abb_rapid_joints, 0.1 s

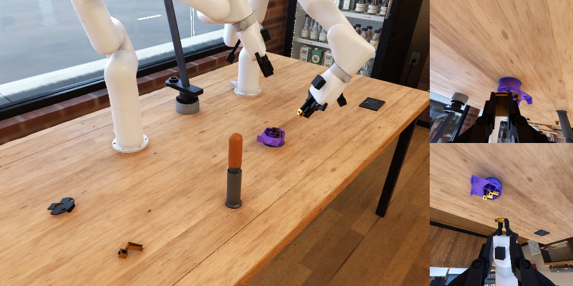R joints 49 -18 4 140 -15 30 -151, 358 38 261, 40 28 -87, -57 82 0, 27. L joints 34 24 -24 107 33 77 51, 480 135 115, -43 -32 -84, 79 -59 -18, 17. Camera 1011 -902 645, -59 62 -51, 73 69 0
T_ROB_R: MoveAbsJ [48.7,-17.6,4.3,140.1,-14.9,30.3,-150.6], vmax, fine, tool0;
T_ROB_R: g_MoveTo 26.8;
T_ROB_L: MoveAbsJ [34.1,24.4,-23.5,107.2,33.5,77.5,51.3], vmax, fine, tool0;
T_ROB_L: g_MoveTo 17.4;

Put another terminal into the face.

T_ROB_R: MoveAbsJ [47.8,-11.0,6.9,137.0,-18.1,27.5,-145.8], vmax, fine, tool0;
T_ROB_L: MoveAbsJ [28.2,24.7,-21.1,107.2,36.4,88.2,37.1], vmax, fine, tool0;
T_ROB_L: g_MoveTo 0.0;
